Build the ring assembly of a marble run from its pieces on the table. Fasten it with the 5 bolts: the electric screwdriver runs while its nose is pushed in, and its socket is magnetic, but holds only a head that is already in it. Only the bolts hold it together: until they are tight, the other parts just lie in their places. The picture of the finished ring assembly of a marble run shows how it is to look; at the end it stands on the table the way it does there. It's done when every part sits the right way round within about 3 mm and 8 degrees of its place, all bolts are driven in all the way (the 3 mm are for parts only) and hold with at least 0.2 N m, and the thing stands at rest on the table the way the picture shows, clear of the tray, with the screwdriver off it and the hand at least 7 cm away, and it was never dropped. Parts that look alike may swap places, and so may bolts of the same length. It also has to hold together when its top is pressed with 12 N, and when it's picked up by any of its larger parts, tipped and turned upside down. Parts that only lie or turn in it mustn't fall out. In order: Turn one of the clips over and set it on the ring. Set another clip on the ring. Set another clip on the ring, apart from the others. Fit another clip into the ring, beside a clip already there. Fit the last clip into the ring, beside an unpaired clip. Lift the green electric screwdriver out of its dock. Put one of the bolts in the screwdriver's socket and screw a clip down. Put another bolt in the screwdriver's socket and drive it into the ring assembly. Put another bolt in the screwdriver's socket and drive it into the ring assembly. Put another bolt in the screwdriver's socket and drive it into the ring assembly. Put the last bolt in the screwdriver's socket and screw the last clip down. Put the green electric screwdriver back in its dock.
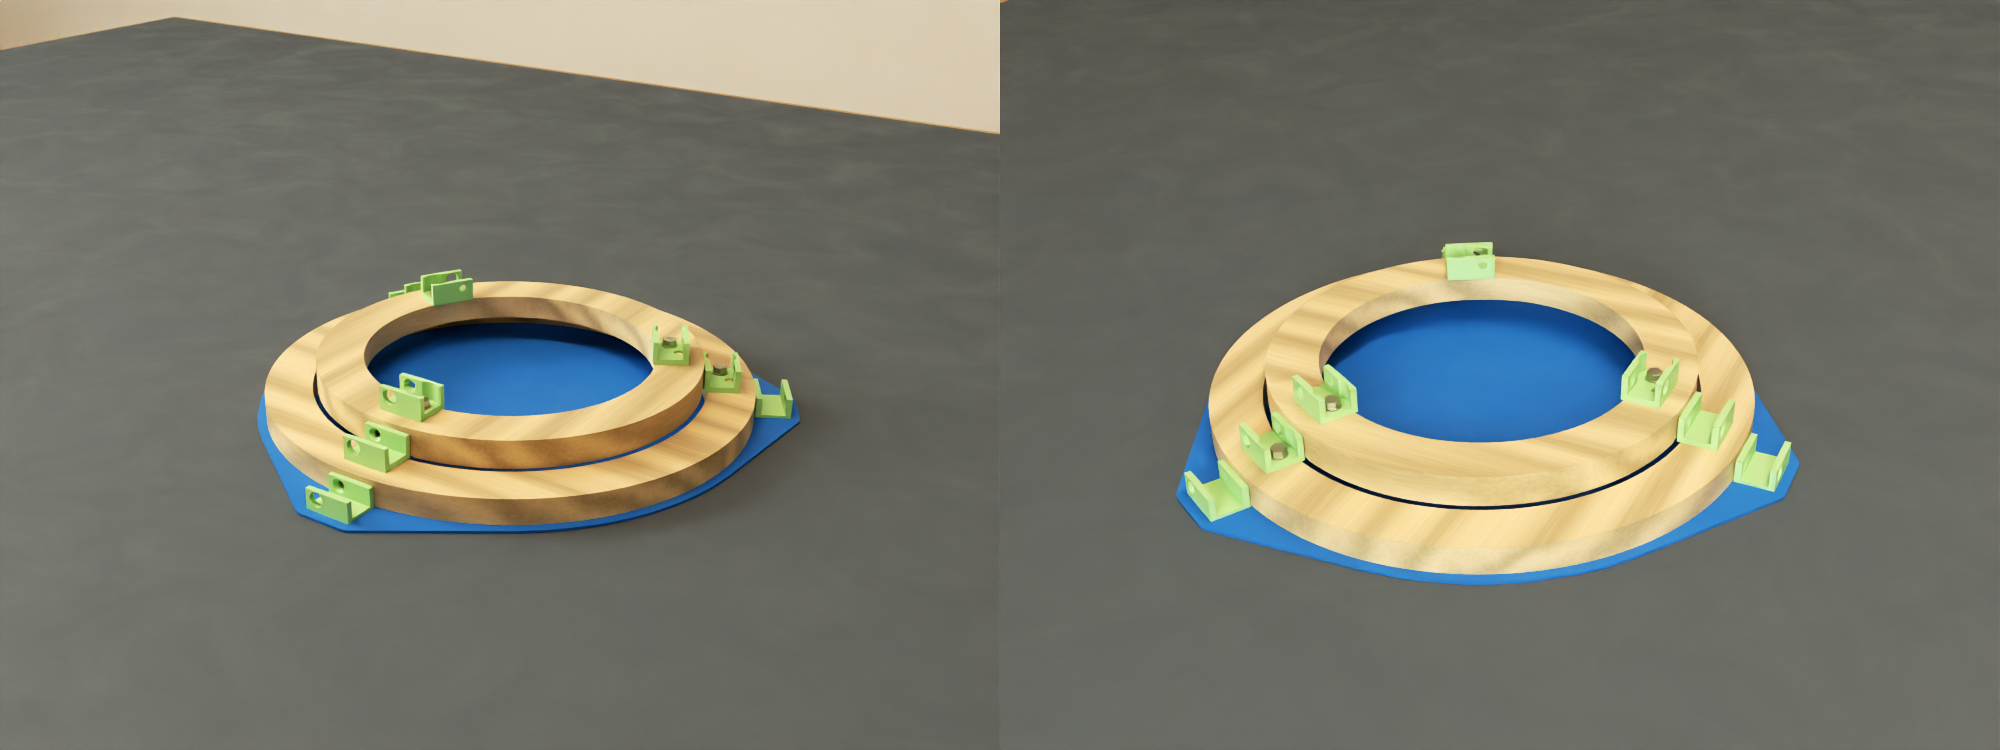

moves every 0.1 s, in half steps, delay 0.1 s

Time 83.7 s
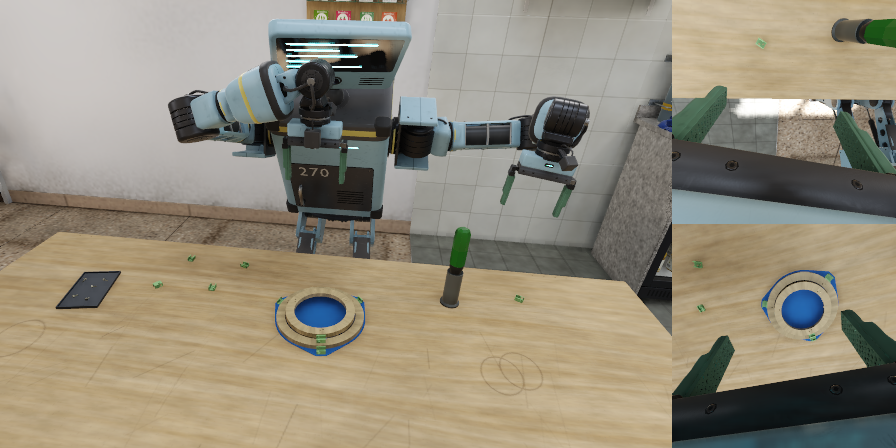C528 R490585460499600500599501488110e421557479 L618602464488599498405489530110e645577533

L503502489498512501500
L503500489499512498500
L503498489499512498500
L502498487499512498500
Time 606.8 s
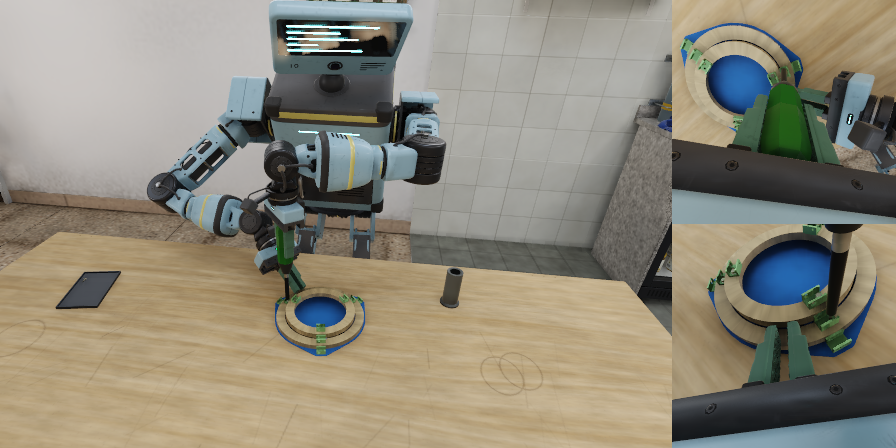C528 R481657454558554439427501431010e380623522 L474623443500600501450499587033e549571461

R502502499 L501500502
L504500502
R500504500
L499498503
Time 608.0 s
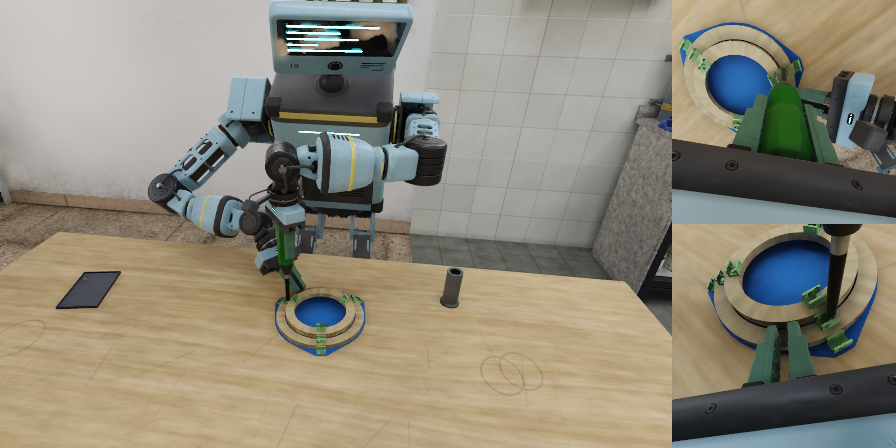C528 R481657454558554439427501431010e380623522 L474623444500600501450499587033e549572461

L497502499
L497504499
L498502501
L497500502
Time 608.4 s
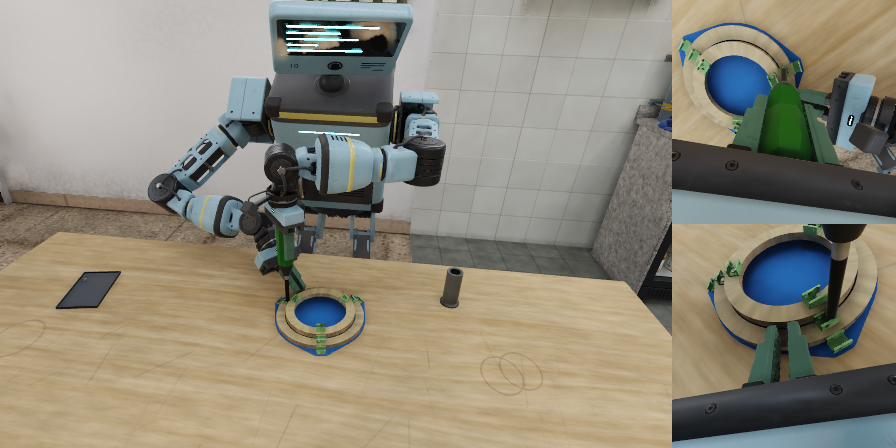C528 R481657454558554439427501431010e380623522 L474624444500600501450499587033e549572461

hold
L500498500
L503498501
L504498500
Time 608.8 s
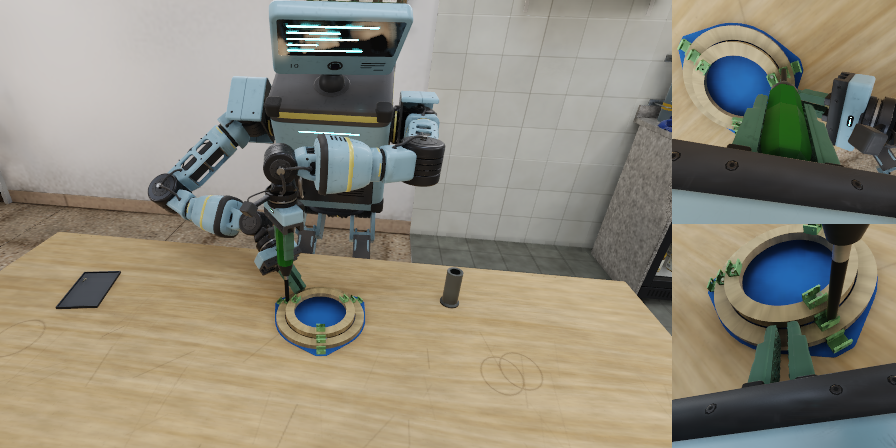C528 R481657454558554439427501431010e380623522 L474624444500600500450500587033e549572461

hold
L501500497502500499500
L497500499
hold
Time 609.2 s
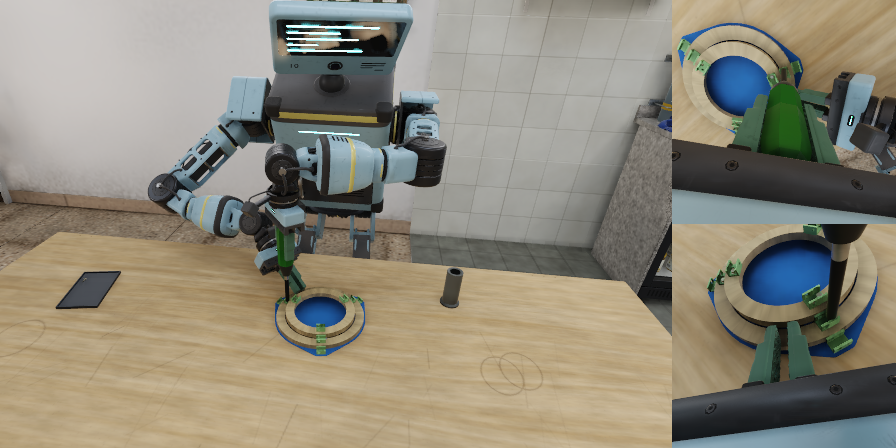C528 R481657454558554439427501431010e380623522 L474624443500600501450499587033e549572461

L497500502
L498500501
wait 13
L500504500
L503506501
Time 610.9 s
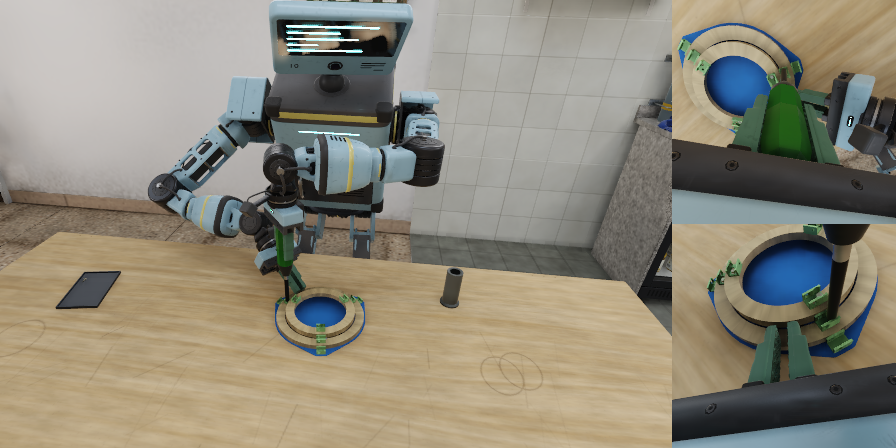C528 R481657454558554439427501431010e380623522 L473624444501600501450500587033e548572461

L503510501
L502512499e503500501
hold
L500508500
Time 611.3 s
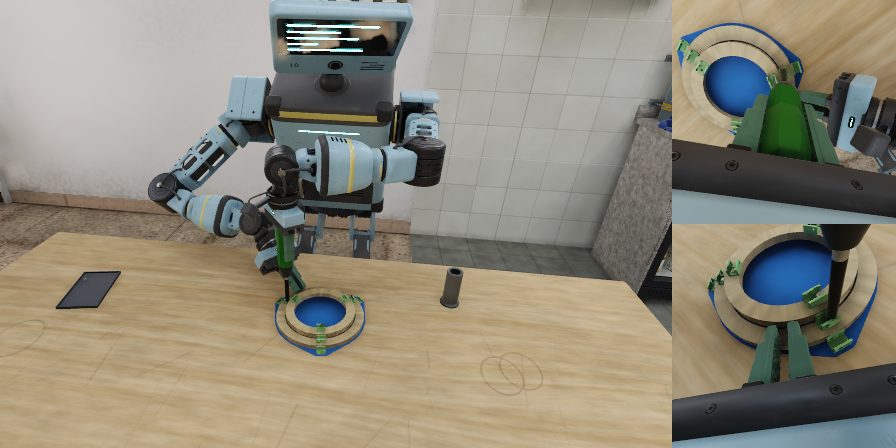C528 R481657454558554439427501431010e381623522 L474625444500600501450499587033e549572461

hold
L500508500
hold
hold
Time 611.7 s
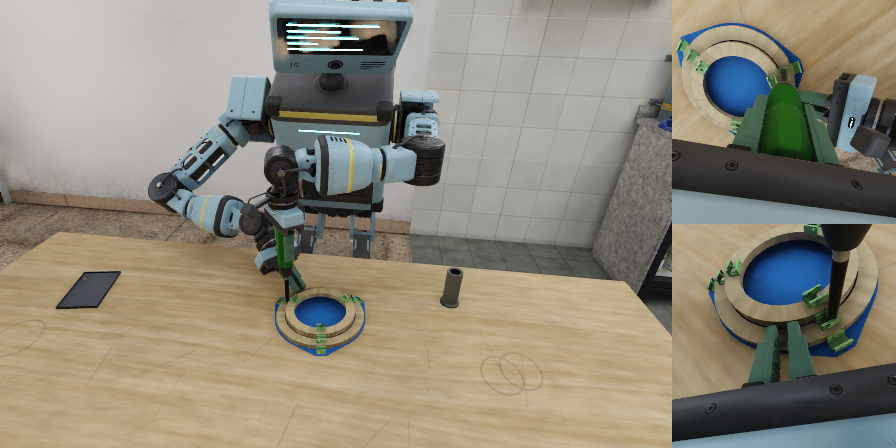C528 R481657454558554439427501431010e381623522 L474625444500600501450500587033e548572461

hold
hold
hold
hold
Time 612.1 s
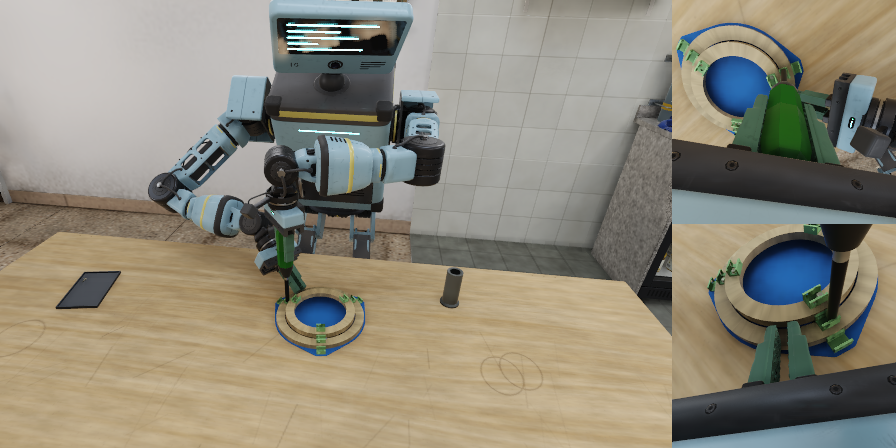C528 R481657454558554439427501431010e381623522 L474625444500600501450500587033e548572461

L500508500
hold
L502508499
hold
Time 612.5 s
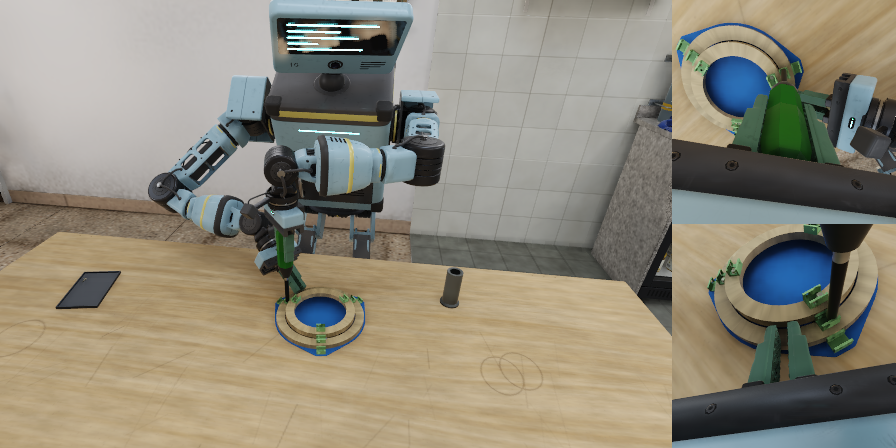C528 R481657454558554439427501431010e381623522 L474625444500600501450500587033e548572461

L502508499
L500510500
hold
hold
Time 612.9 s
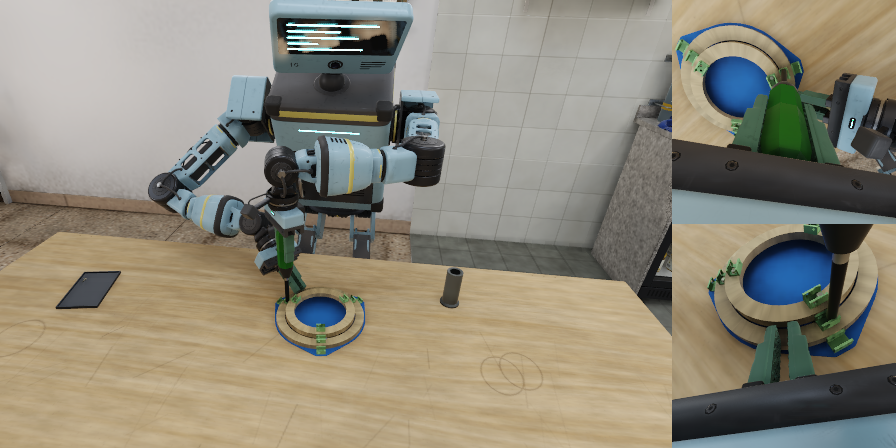C528 R481657454558554439427501431010e381623522 L474626444500600501450500587033e548572461

hold
hold
hold
hold
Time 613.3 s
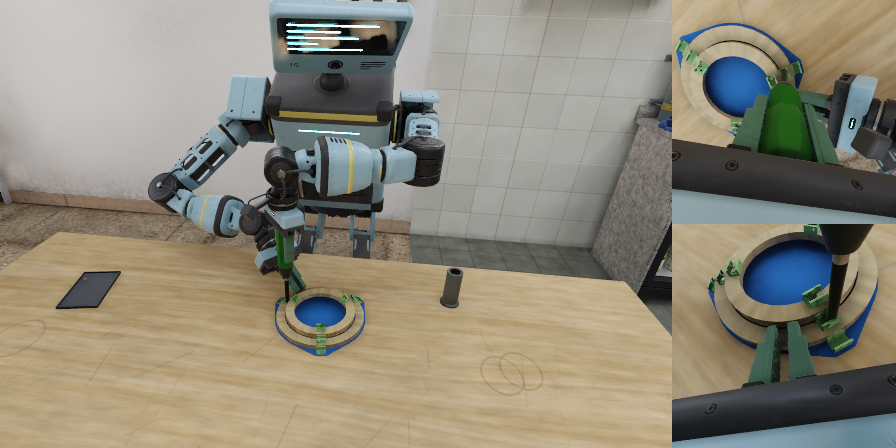C528 R481657454558554439427501431010e381623522 L474626444500600501450500587033e548572461

hold
L502508499
hold
hold
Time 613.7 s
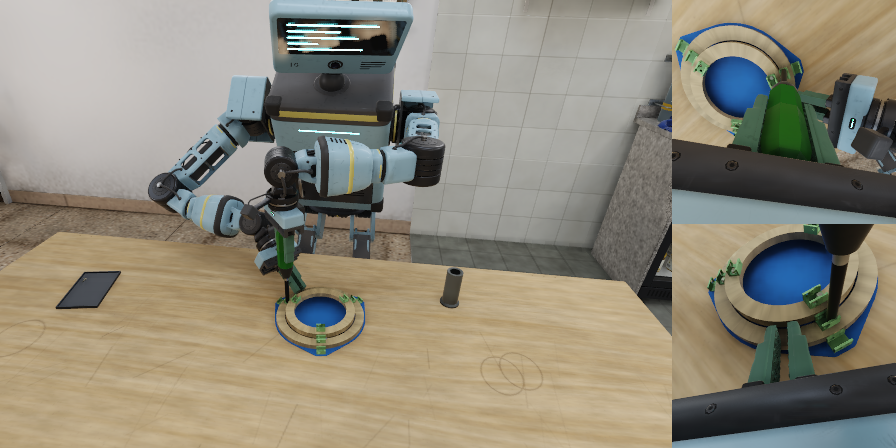C528 R481657454558554439427501431010e381623522 L474626444500600501450499587033e549572461

L500510500
hold
hold
hold
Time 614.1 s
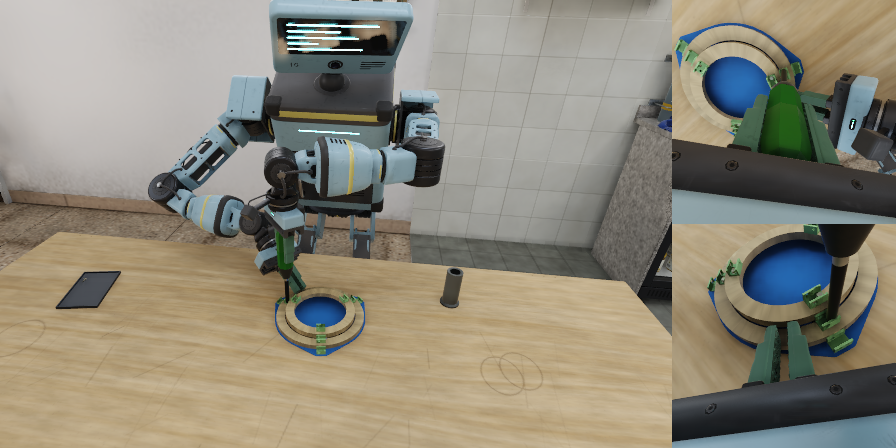C528 R481657454558554439427501431010e381623522 L474626444500600501450500587033e548573461

hold
hold
hold
hold
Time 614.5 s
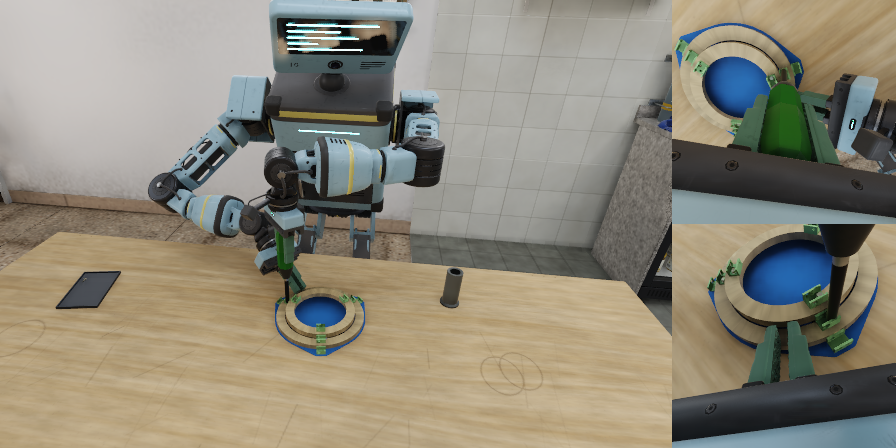C528 R481657454558554439427501431010e381623522 L474626444500600501450500587033e548573461

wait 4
L500506500
L500502500
L500496500
L500488500
L500476500
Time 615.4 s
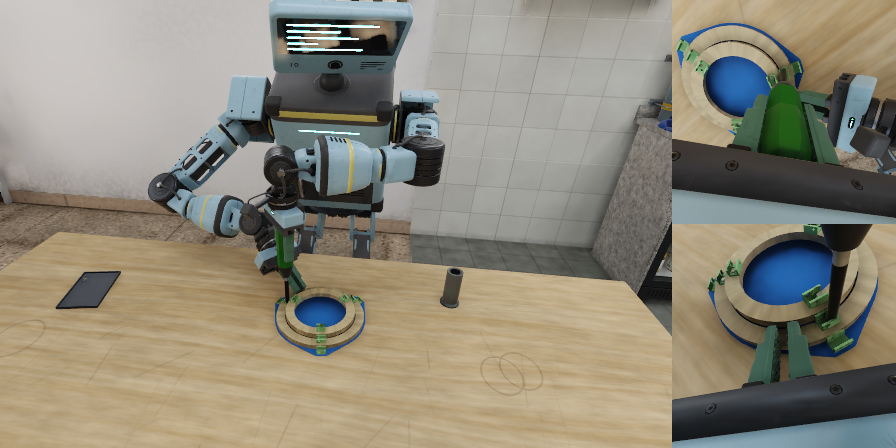C528 R481657454558554439428501431010e380623522 L473625444500600501450500587033e548572461

L501456502
L501452502
L500460500
L499474498
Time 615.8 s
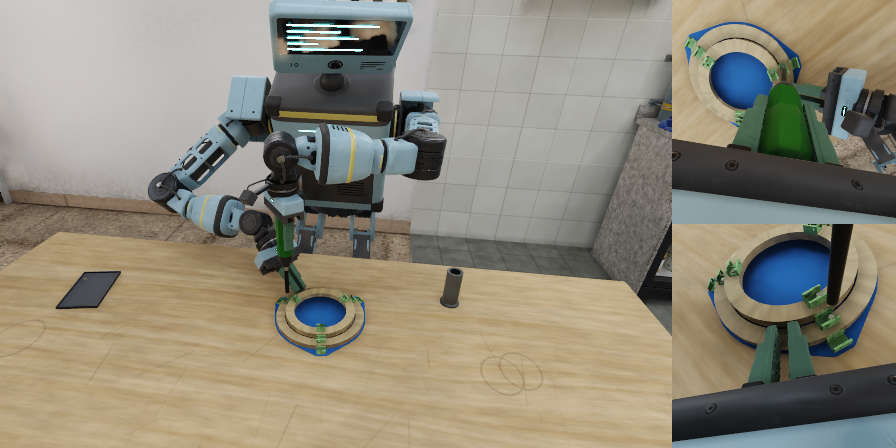C528 R481657454558554439427501431010e380623522 L474616444500600501450499587033e548568461

L501486497
hold
L500498500
hold
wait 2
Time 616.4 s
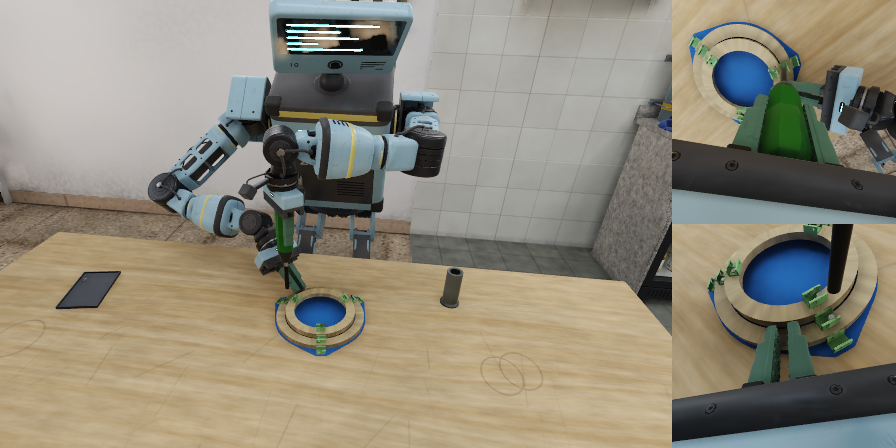C528 R481657454558554439427501431010e380623522 L474615444500600501450499587033e548567461

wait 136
R500502500
R498500501e502510503
R498496501 Le502494499
R494486506501498502500e495500508
R488474512499492503500
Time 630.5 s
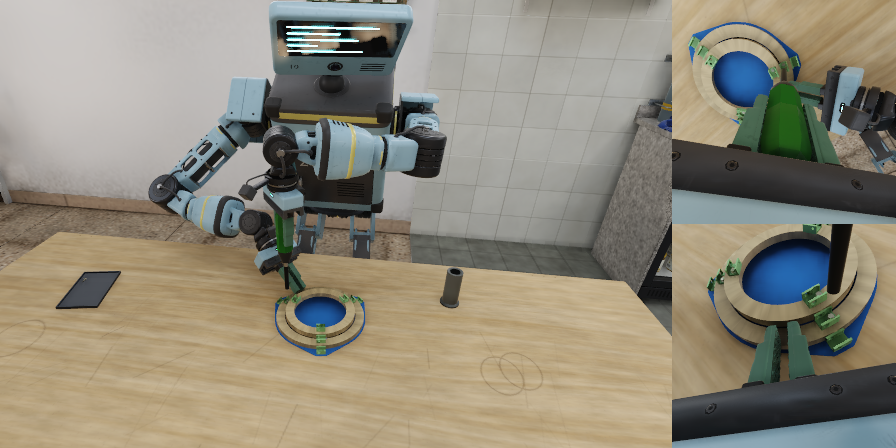C528 R481657454558555440428501431010e380624523 L474615444500600501450499587033e548566461

R481472518503476505500
R471482526507460508500
R469478523503458505500
R473482521504466502500
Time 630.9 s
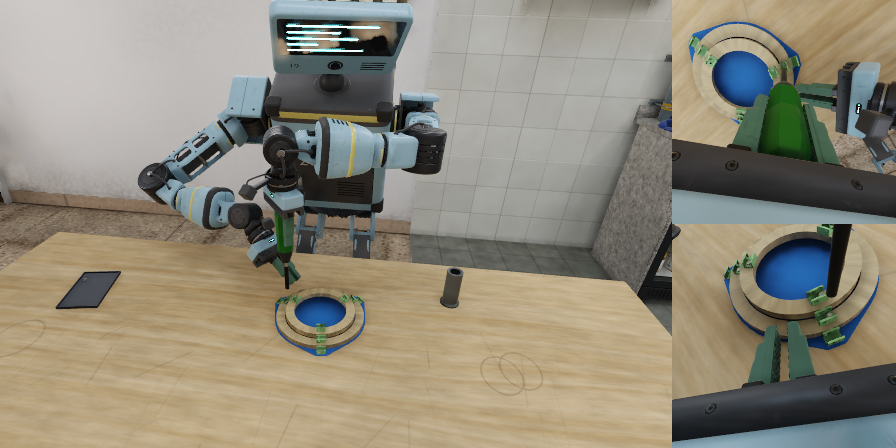C528 R476652459567558454443500418010e371608521 L474615444500600501450499587033e548566461

R475484517503470501500
R474484515500470500503
R469486514498470501503
R466486513497472502496
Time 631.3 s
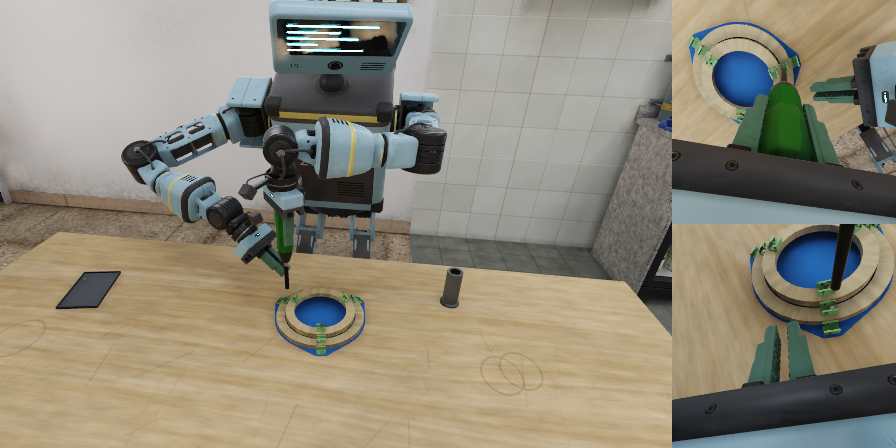C528 R470648462575559471464500407013e366594520 L474615444500600501450499587033e548566461

R464486514494472501500e486498527
R458486516492470502500e487514536
R437492515487470510500
R413496510480470517500
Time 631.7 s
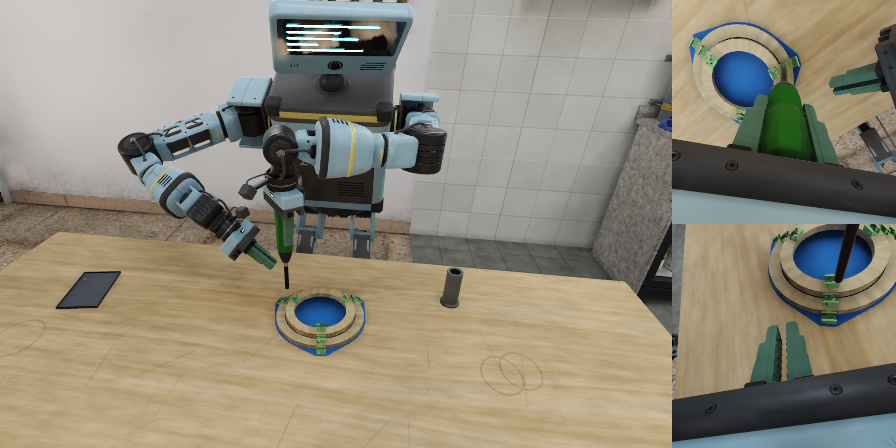C528 R460645465579560484485494401007e362594527 L474615444500600501450499587033e548566461

R400500504475474524500
R398504501474478530500
R396506497475480532500
R396506494475480532500
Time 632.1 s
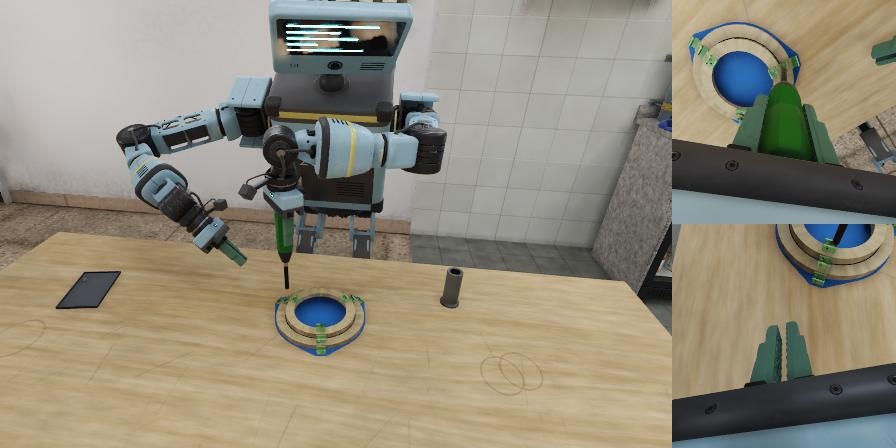C528 R438646466568571486506474404007e358588537 L474615444500600501450499587033e548566461

R396506497476480530500
R396504497479480531500
R396504497479478531500
R396504497480476533500
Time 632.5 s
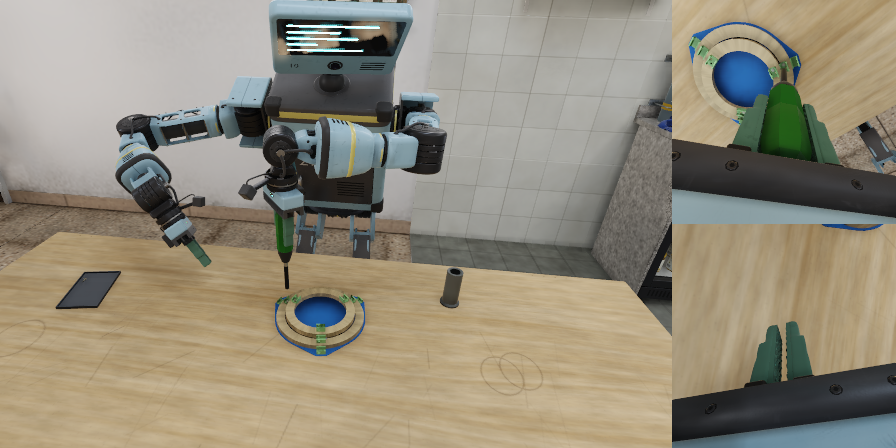C528 R415647465553583481529462412007e355584545 L474615444500600501450499587033e548566461

R397504496482476532500
R396504497483476534500
R397504499486476534500
R396502497486474534500
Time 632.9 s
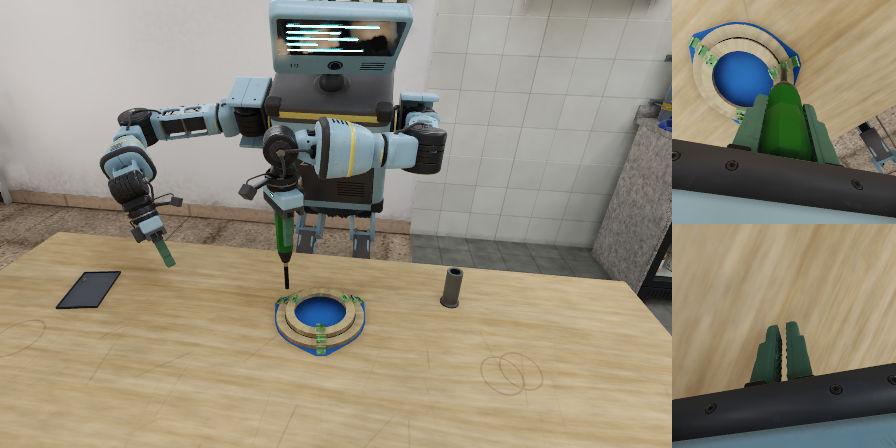C528 R392648464535591477554460426007e354581551 L474615444500600501450499587033e548566461

R394502498486474534500
R394502498488474535500
R397502499490474534500
R396502497493474535500
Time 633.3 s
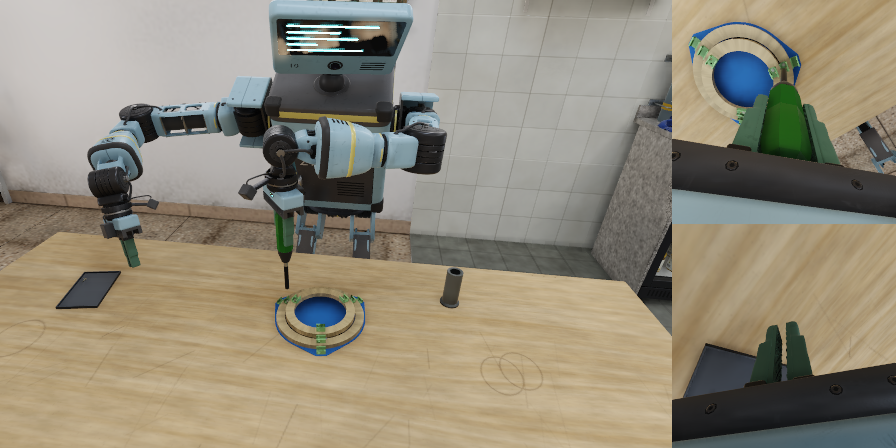C528 R368648464516595473577471443007e354579554 L474615444500600501450499587033e548566461

R396502497493474535500
R400506497494476534500
R410512498495478531500
R424520497497482525500
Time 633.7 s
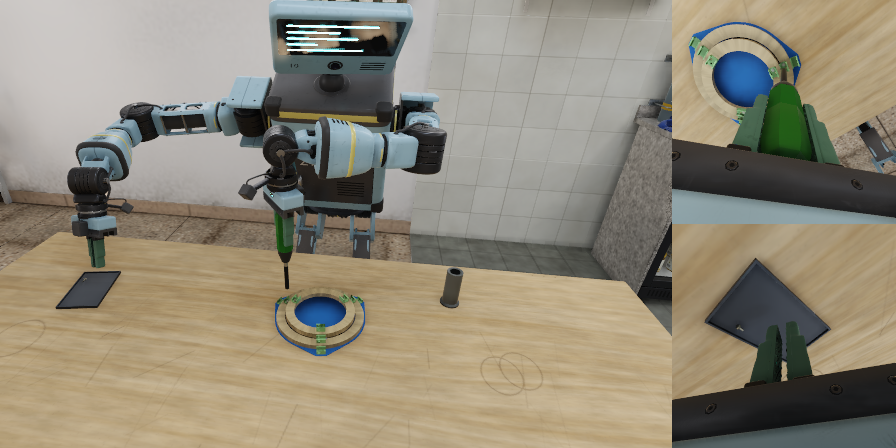C528 R346649463497595469591490460007e354579555 L474615444500600501450499587033e548566461

R452530498499488517500
R478534499501494509500e501502490
R493524500 Le502506499
R497512499e501500497
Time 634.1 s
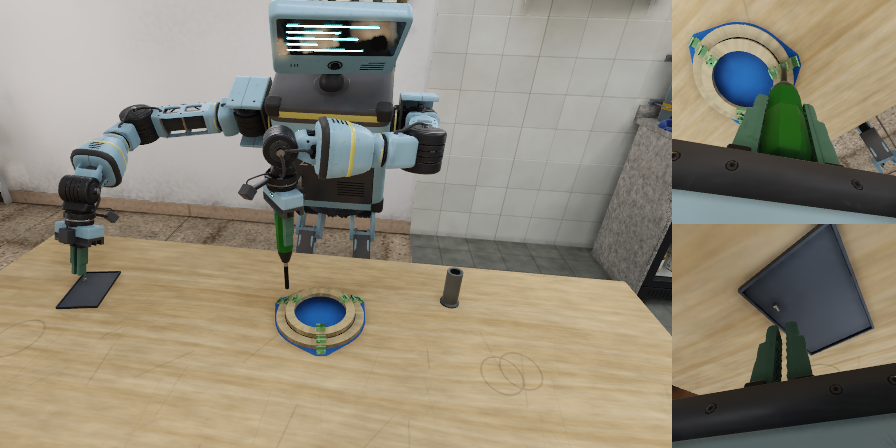C528 R336656462490594468595500468007e354581553 L474615444500600501450499587033e548566461

R501508502
hold
R503504501500500500500
hold
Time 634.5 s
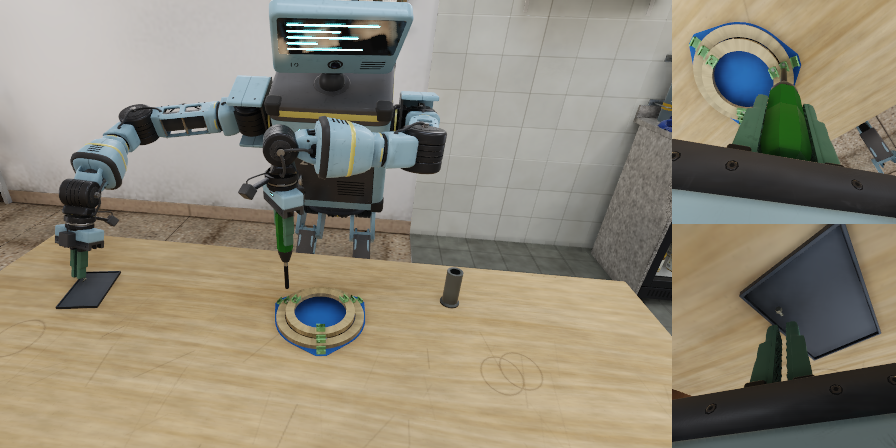C528 R337657463490594468595500468007e354580553 L474615444500600501450499587033e548566461

hold
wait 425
R500500500500500500508
R500500500501506497500
R501500502501518495500
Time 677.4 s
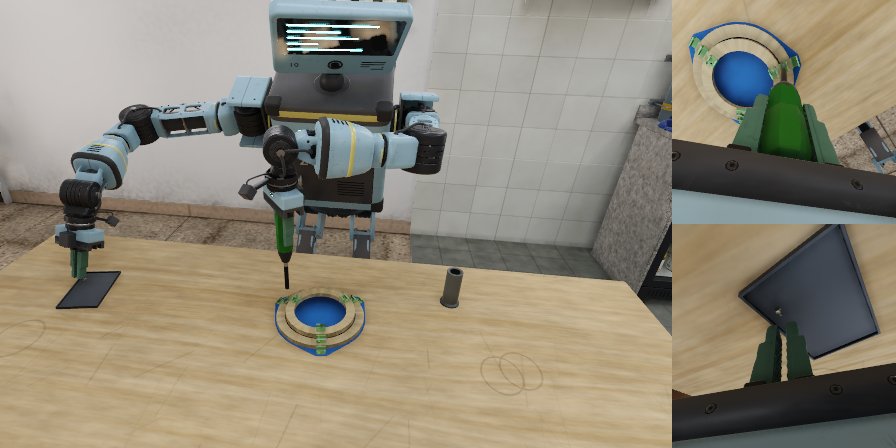C528 R337657462490594468595499467015e354580552 L474615444500600501450499587033e548566461

R502502503503536486500
R502502503508556479500
R502502503511570475500
R505502504512578477500
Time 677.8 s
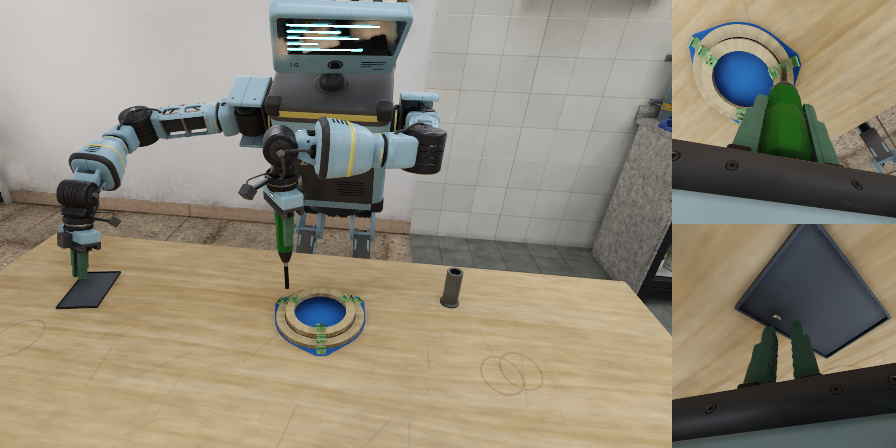C528 R337657463492597476578491438015e355582549 L474615444500600501450499587033e548566461

R504502507514584477500
R504502507515586479500
R503502505516582484500
R505502504516578488500e507502468
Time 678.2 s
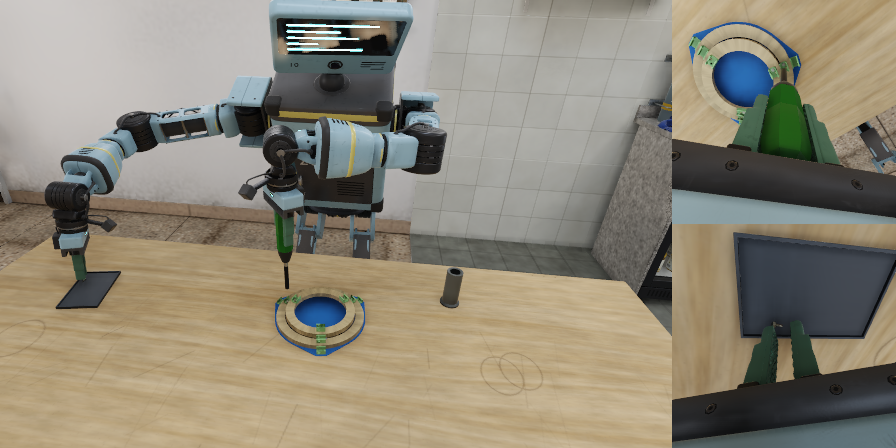C528 R338658464497599490524491403015e356584542 L474615444500600501450499587033e548566461

R504502502512562493500
R501500502510540497500
R501500502506522499500
hold
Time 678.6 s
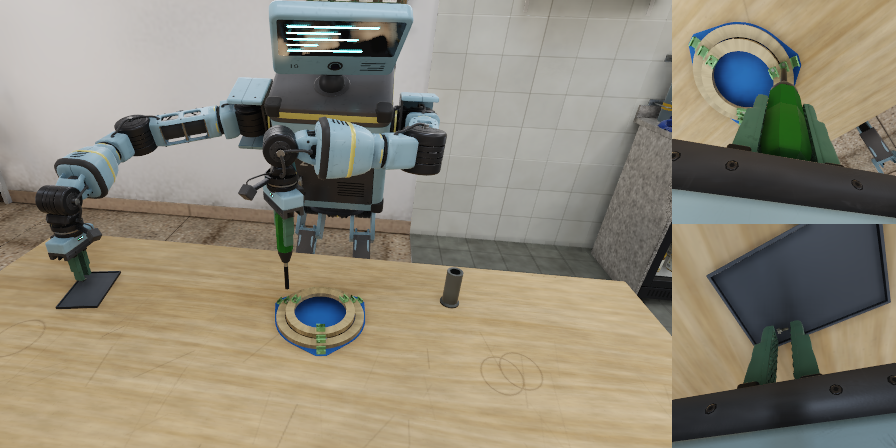C528 R338658465500600500483500401015e357585538 L474615444500600501450499587033e548566461

hold
hold
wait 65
R501502502
R501506502
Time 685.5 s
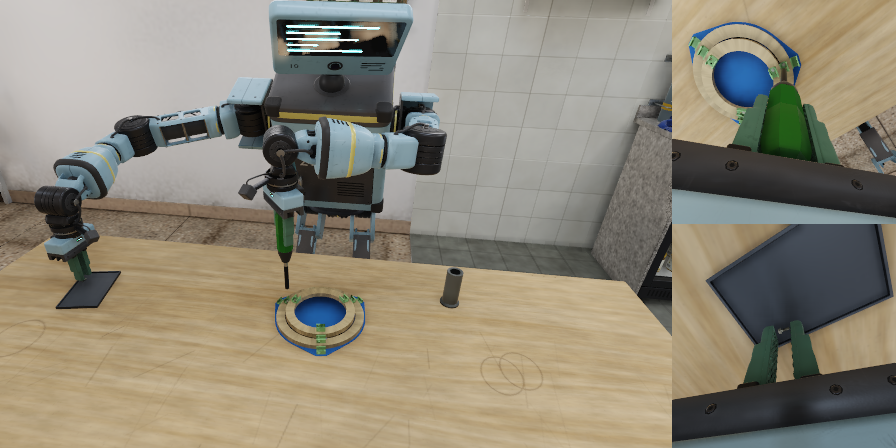C528 R338658465500600500481500402015e357585538 L474615444500600501450499587033e548566461

R501510502
R500514500
R500512500
R500510500
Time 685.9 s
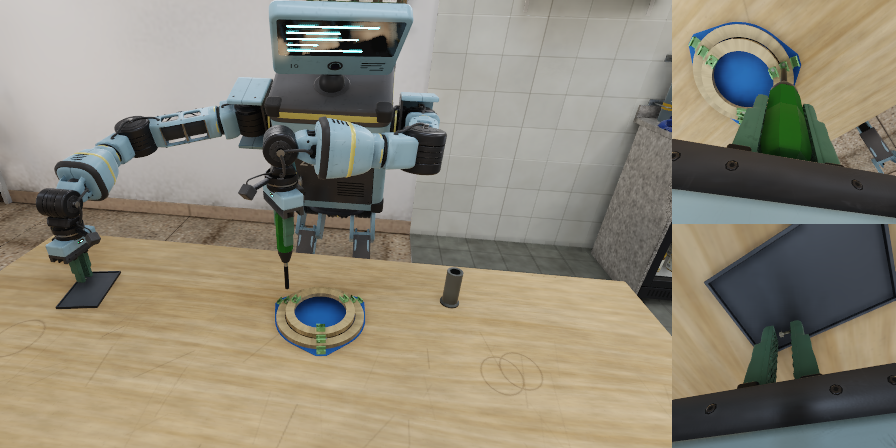C528 R339661465500600500481500402015e357586537 L474615444500600501450499587033e548566461

R500506500
R501504502
R501502502500502500485
hold
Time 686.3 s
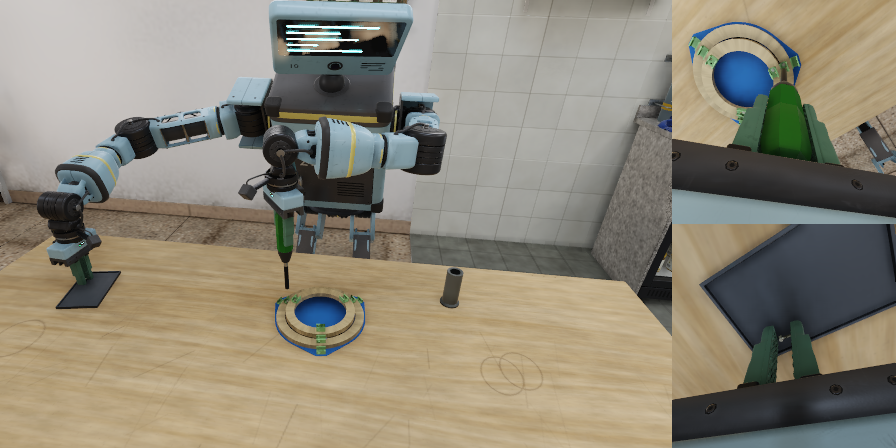C528 R339662465500600500481500402014e357586537 L474615444500600501450499587033e548566461

hold
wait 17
R500498500
R500494500500502500500
R502490499500510500500
